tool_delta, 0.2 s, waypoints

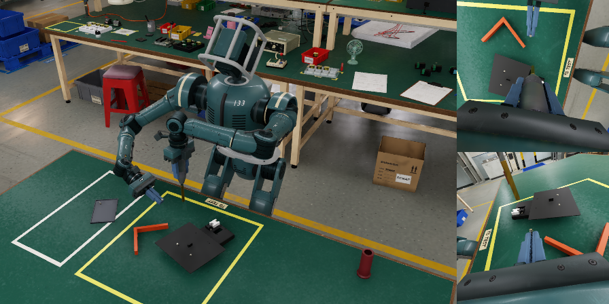R -278 1105 1404, 76 40 -51, -57 2 -82, 2. L -181 942 1361, 0 100 1, 63 -1 77, 37. Base. Camera 1202, 0 53 85, 100 1 0

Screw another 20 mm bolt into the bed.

R522490544500528498498 L501498502500500500463 B500500500
